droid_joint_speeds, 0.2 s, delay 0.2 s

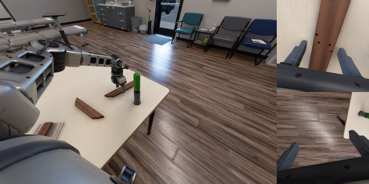R joints 141 21 -99 70 -46 115 -125, 388 -108 529, 0 0 -100, 0 100 0, 110. L joints 87 46 -116 65 -80 63 -8, 523 364 28, 0 0 -100, -42 -91 0, 68. Torso joints 391. Base. Head 25 45. Camera 114 34 506, 64 30 -71, 42 -91 0

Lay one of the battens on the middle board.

[0.00, 0.00, 0.00, 0.00, 0.00, 0.00, 0.00, 0.00, -0.02, -0.01, 0.00, -0.01, 0.00, -0.02, 0.00, 0.38, 0.000, 0.000, 0.000, 0.00, 0.00, 0.00]
